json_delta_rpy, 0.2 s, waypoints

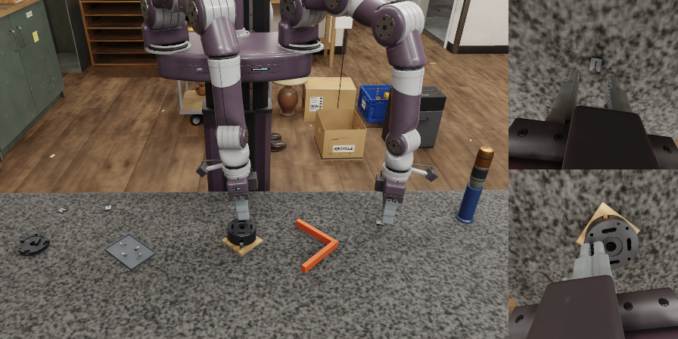R 404 20 74, 3 10 -99, 100 -3 2, 4. L 369 411 38, 0 0 -100, -96 28 0, 36. Base. Camera 1277 28 748, -85 2 -53, 2 100 0

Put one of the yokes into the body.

{"right": {"position": {"x": 0.8, "y": 0.9, "z": -0.7}, "rotation": {"roll": 0.2, "pitch": 2.4, "yaw": 0.3}, "grip": 0.00}, "left": {"position": {"x": 0.2, "y": 0.0, "z": -0.1}}}
